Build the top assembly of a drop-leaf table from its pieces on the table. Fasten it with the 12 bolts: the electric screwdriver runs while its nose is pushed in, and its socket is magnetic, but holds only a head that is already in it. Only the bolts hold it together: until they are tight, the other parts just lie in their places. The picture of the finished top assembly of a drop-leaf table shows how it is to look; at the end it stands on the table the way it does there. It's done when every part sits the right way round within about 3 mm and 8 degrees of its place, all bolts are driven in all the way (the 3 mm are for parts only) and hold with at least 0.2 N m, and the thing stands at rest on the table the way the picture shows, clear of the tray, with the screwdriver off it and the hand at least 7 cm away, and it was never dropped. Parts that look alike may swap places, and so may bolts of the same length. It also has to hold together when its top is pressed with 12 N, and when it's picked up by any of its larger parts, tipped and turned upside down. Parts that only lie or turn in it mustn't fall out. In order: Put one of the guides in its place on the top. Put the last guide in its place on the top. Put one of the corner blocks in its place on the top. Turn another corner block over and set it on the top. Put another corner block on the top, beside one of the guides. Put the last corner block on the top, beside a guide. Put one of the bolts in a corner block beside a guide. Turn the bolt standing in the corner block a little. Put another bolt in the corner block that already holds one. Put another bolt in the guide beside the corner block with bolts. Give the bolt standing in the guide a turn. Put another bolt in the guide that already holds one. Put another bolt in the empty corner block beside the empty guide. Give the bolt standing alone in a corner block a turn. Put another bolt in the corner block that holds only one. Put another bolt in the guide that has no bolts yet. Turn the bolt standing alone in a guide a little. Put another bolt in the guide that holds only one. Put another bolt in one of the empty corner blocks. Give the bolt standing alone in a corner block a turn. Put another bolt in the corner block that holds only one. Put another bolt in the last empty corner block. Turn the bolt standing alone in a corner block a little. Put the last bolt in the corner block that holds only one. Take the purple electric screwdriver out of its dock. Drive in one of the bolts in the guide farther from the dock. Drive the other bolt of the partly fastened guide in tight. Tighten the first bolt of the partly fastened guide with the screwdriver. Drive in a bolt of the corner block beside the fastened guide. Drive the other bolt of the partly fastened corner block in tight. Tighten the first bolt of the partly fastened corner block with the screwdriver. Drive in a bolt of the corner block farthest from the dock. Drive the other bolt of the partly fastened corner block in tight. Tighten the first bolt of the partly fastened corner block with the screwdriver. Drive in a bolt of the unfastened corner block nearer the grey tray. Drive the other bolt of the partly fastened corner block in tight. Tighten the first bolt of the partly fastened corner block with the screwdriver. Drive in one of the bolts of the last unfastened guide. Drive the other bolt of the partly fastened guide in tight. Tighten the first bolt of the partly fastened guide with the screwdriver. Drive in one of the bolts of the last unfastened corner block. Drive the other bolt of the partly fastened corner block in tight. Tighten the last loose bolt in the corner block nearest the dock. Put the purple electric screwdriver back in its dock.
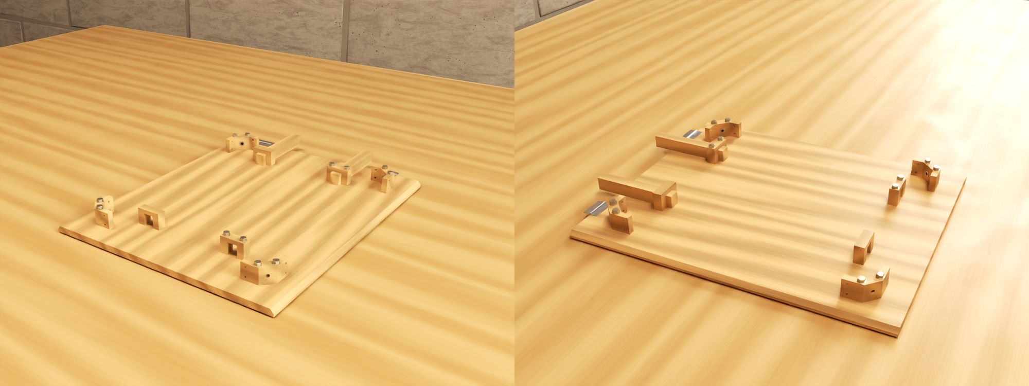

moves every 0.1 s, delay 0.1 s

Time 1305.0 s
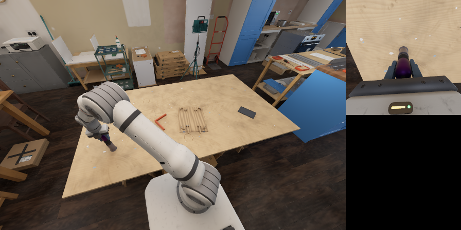C547 R388669353499600503597500525035e454554316 E481548

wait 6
R500500499500500500523
hold
hold
hold
R501500500
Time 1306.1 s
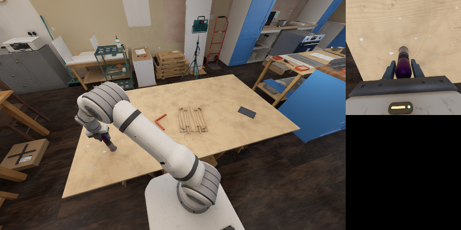C547 R388669353499600503597500525046e454554316 E481548

hold
hold
R500499500
hold
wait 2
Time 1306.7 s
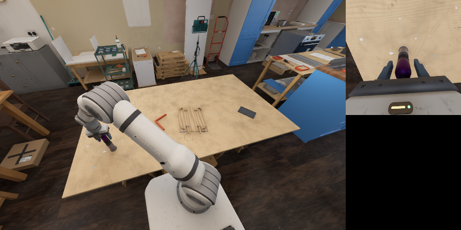C547 R388669353499600503597500525058e454554316 E481548

R500499500
R500492500
R500481500
R500466500
R501456500
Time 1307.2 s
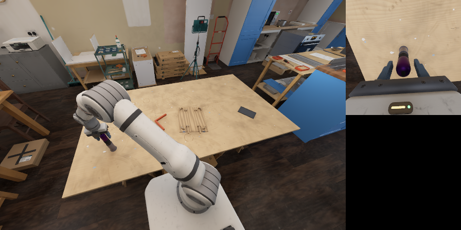C547 R388664353499600503597500525058e455552315 E481548

R500451500
R500453499
R500463499
R500474500
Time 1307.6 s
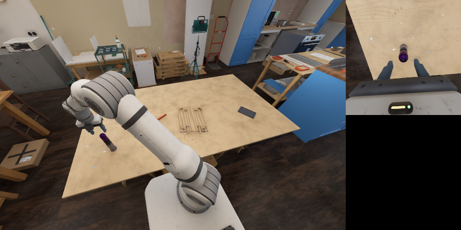C547 R388645353499600503597500525058e461544312 E481548

R500487500
hold
hold
hold
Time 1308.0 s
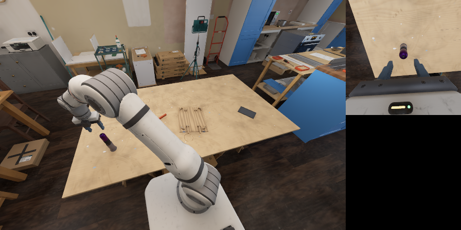C547 R388640353499600503597500525058e463542311 E481548

hold
hold
hold
hold
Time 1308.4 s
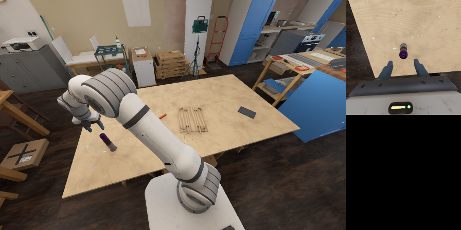C547 R388640353499600503597500525058e463542311 E481548

hold
hold
hold
hold
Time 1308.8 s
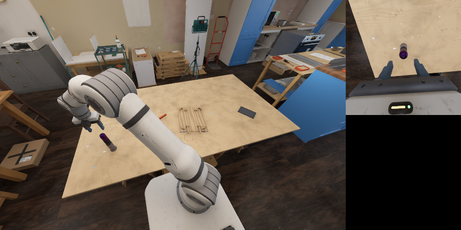C547 R388640353499600503597500525058e463542311 E481548

done
